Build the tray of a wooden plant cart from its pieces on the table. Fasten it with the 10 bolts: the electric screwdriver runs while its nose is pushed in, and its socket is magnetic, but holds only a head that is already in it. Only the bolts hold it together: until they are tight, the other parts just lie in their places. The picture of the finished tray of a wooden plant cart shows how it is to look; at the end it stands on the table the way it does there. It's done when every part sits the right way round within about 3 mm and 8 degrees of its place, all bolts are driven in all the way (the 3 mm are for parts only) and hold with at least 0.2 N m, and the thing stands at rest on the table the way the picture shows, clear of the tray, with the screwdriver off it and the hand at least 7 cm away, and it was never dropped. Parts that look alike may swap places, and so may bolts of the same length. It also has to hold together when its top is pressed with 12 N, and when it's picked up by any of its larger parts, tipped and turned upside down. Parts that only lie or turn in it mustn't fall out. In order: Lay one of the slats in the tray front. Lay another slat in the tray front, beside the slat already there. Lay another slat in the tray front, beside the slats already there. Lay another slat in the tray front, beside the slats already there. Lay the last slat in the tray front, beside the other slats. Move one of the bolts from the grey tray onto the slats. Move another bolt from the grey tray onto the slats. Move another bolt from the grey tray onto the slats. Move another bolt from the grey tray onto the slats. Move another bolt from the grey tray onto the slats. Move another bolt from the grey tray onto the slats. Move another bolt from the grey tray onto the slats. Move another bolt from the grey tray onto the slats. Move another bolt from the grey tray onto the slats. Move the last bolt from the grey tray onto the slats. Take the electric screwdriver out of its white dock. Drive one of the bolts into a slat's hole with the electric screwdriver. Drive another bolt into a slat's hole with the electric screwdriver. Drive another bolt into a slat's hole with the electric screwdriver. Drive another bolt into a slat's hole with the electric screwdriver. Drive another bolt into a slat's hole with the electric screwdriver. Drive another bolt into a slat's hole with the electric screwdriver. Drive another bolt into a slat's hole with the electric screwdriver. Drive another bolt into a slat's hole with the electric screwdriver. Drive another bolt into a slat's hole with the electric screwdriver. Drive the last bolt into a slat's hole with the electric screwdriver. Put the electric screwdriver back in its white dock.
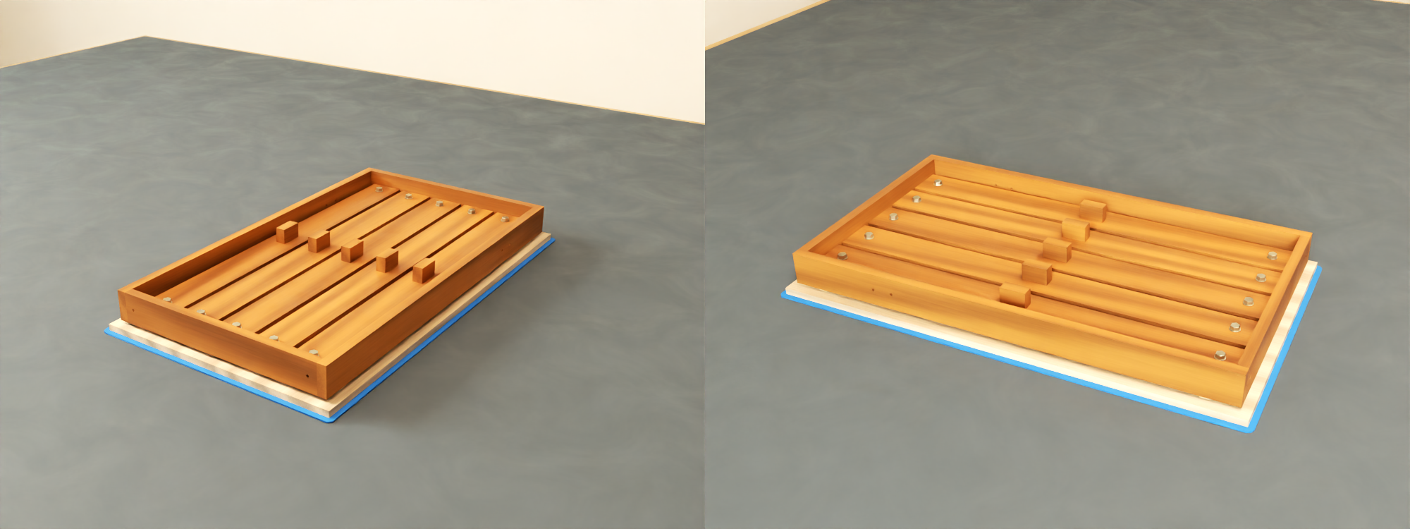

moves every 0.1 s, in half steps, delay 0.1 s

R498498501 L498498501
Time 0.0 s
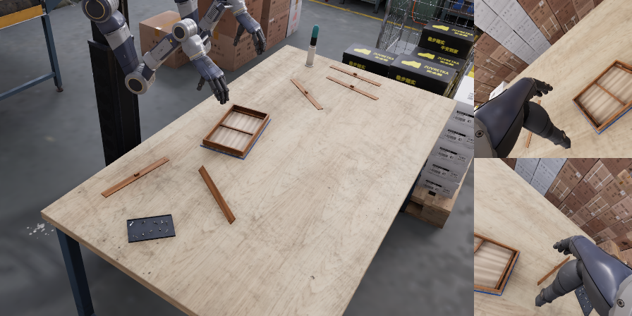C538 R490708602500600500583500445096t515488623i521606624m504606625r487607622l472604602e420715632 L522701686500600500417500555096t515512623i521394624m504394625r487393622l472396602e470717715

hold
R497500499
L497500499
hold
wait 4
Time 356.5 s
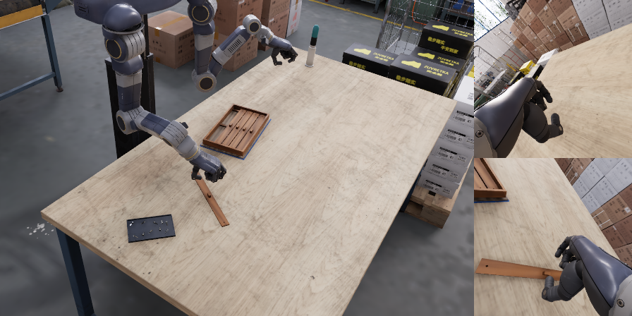C538 R490763547500600500600500504024t517520607i516575608m506544575r490540566l479539559e417737596 L566724699524597504404525485013t518473606i517433607m507457574r490460566l479461559e479737679

R501506497500536500500t501512496i502490495m500500497r500501498l500500498
R501506497500536500500t502519493i503484492r500500497l501500497
R500506496499536498500t502520492i503483492m500500497
R500506496499536498500t502512496i502489497m500500497r500500497l501501497
R501506494500538500500t499485506i498511506m500500502r500500502l500500502
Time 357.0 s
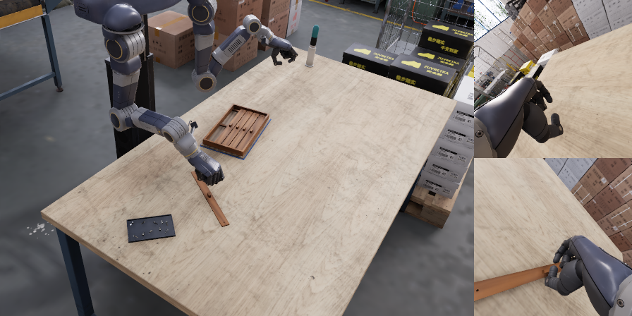C538 R491765545500600500595500470000t518541600i520556601m506544571r490540563l479539557e410736599 L566724699524597504404524485013t518473606i517433607m507457574r490460566l479461559e479737679

R502506496500536500500i498513507m500500502r500500502l500500502
R502506496500536500500
R501506497500536500500i499504502m500500502r500500502l500500502
R501506497500538500500
R500506496500538500500
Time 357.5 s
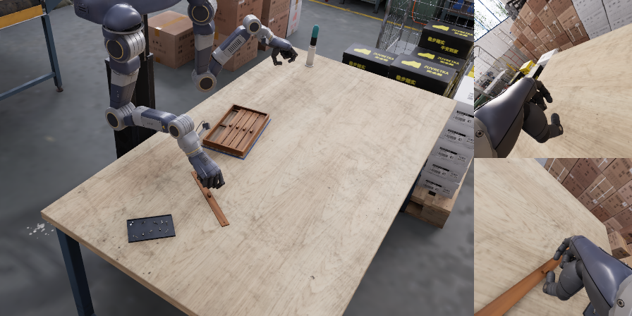C538 R492767544500600500580500439014t517527606i518568607m506544573r491540565l479539558e407736600 L566724699524597504404525485013t518473606i517433607m507457574r490460566l479461559e479737679

R500506496500536500500
R501506497498536501500
R501504497498534501500
R501504497500530500500
R499502498500524500500
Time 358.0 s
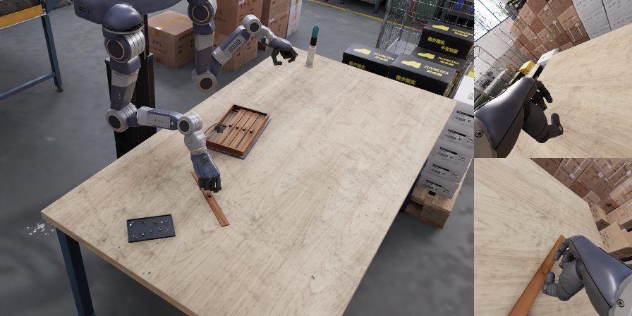C538 R492769543500600499554499416014t517526606i517568608m506544574r491540566l479539560e409736598 L566724699524597504404525485013t518473606i517433607m507457574r490460566l479461559e479737679

R499502498500516500500
R499500498500510500500
R498500501
hold
hold
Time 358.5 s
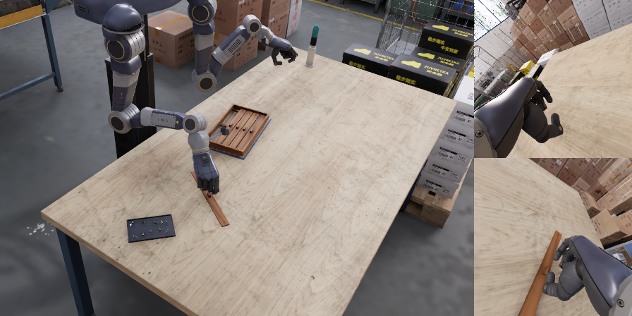C538 R492769543500600499542500409014t517526606i517568608m506544574r491540566l479539560e411736597 L566724699524597504404525485013t518473606i517433607m507457574r490460566l479461559e479737679

hold
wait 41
R497512499
R493526497500502500500
R491532496
R494532499
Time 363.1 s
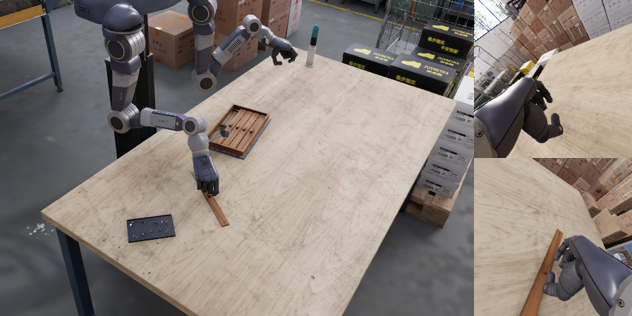C538 R492772542500600500542500409014t517526606i517568608m506544574r491540566l479539560e410736597 L566724699524597504404524485013t518473606i517433607m507457574r490460566l479461559e479737679

R496528500
R497520499
R498512501
hold
hold
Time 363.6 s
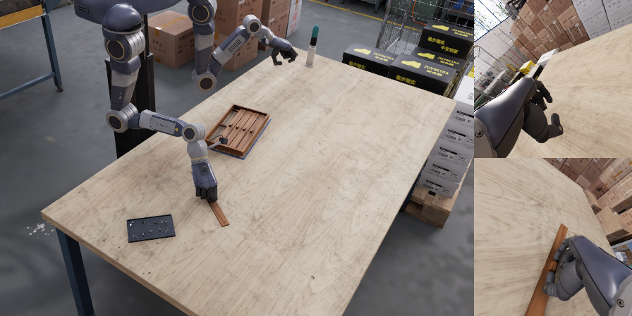C538 R491779542500600500541500409014t517526606i517568608m506544574r491540566l479539560e409736598 L566724699524597504404525485013t518473606i517433607m507457574r490460566l479461559e479737679

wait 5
Rt500503499i500497499m500500499r499501498l500500499
Rm500500497r500500497l500500497
Rr500500497
Rt500502500i500498500m500500497r500500497
Rm500500497r500500497l501501498
Rt500502500i500498500m500500497l501501498
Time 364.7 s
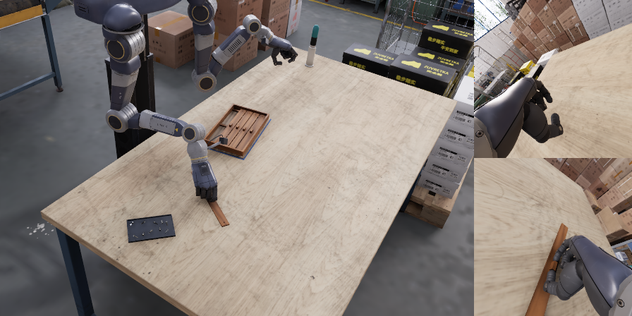C538 R491779542500600499541500409009t517529605i518564607m506544571r490540562l479539557e408736598 L566724699524597504404525485013t518473606i517433607m507457574r490460566l479461559e479737679

Rt500502500m500500497r500501498l500501498
Rt500502500i500498500l500500498
Ri500498500m500500498
Rt500502500r499501499l500500499
Ri500498499
Rt500502499
Rt500502499i500498499
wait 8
Rt501502500
hold
hold
Ri500497500
hold
Rt500503499
hold
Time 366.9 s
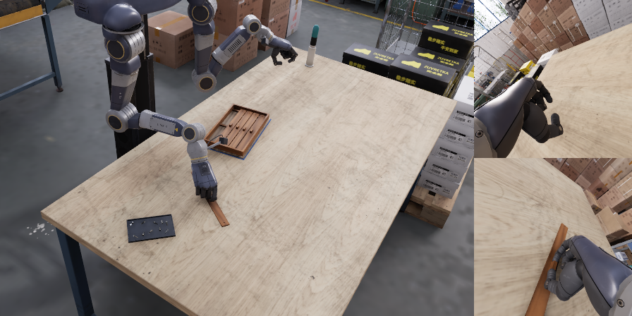C538 R491779542500600499541500409005t517532606i518562608m506544566r490542559l478541553e408736598 L566724699524597504404525485013t518473606i517433607m507457574r490460566l479461559e479737679

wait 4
R498490501
R498472501
R503454501502504499500
R506444501502508499500
R512458504500518500500
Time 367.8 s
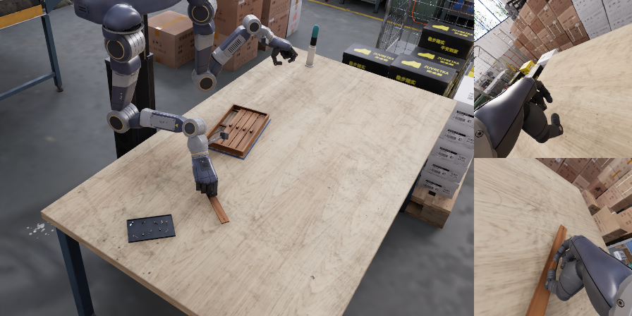C538 R492772542500600500539500408005t518532606i518562608m506544566r490542559l478541553e410736597 L566724699524597504404525485013t518473606i517433607m507457574r490460566l479461559e479737679

R521480508500526500500
R527496509500532500500
R529500508500534500500
R531500509498532501500
R531500509498532501500
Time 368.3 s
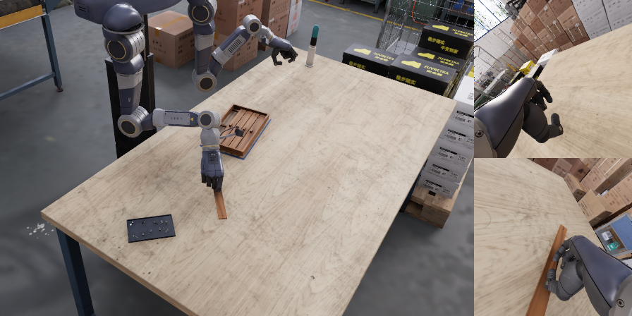C538 R499768544500600500514500401005t518532606i518562608m506544566r490542559l478541553e420737593 L566724699524597504404525485013t518473606i517433607m507457574r490460566l479461559e479737679

R531500509500534500500
R531498509500534500500e562490496
R531498509500532500500i501497498
R530500510500532500500
R526500507500532500500
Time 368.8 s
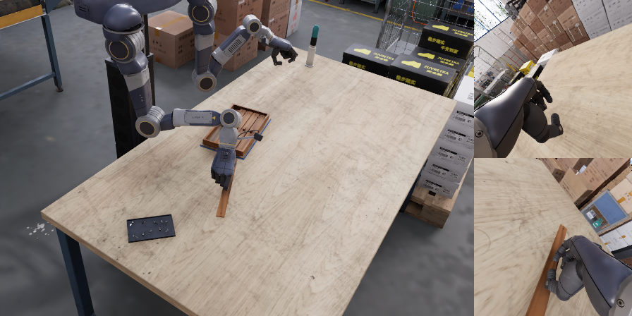C538 R508768547500600499482499402005t518532606i518562608m506544566r490542559l478541553e436734590 L566724699524597504404525485013t518473606i517433607m507457574r490460566l479461559e479737679

R524500508500530500500
R518514505500522500500
R508532502500514500500
R502540499
R499536498
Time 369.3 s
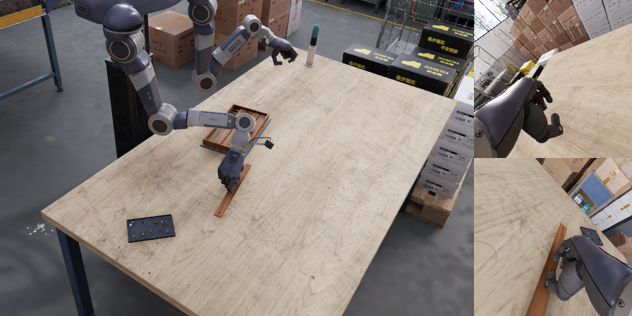C538 R513773548499600499462499408005t518533606i518562607m506544566r490542559l478541553e447731590 L566724699524597504404524485013t518473606i517433607m507457574r490460566l479461559e479737679

R497528499
R497518499
R498508501
R498502501
hold
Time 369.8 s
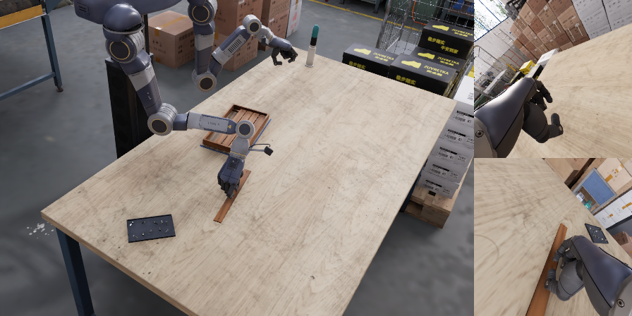C538 R513779548499600499462499408005t518533606i518562607m506544566r490542559l478541553e447731590 L566724699524597504404524485013t518473606i517433607m507457574r490460566l479461559e479737679

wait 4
Rt500502499i500498499
Rt500501500i500499500
R497498499t500499500i500501500
Rt500497501i500502500
Rt500496500i500504500
Rt500495501i500505500
Rt500496500m500500504r500499503l500500502
Ri499502500m500500506r501498503
Rm500500506r501498504
